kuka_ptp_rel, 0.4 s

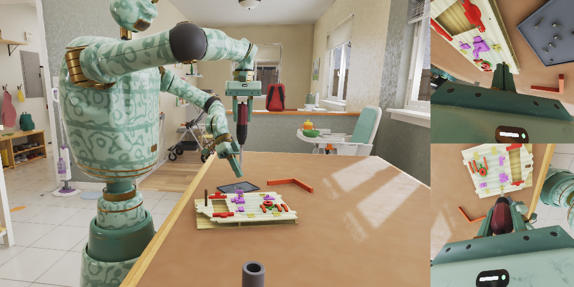R joints 106 18 -93 90 135 -110 1, 484 -49 303, 0 -1 -100, -96 -27 1, 34. L joints 68 25 -94 105 50 -69 95, 475 -5 93, 46 -36 -81, 36 91 -21, 2. Torso joints 339. Base. Camera 536 -992 410, -15 97 -20, 99 15 0

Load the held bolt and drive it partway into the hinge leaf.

R: GRIP(24.4)
L: PTP_REL {A1 6.39, A2 -5.74, A3 -11.67, A4 2.41, A5 -6.88, A6 -10.53, A7 -18.11}
L: GRIP(0.0)
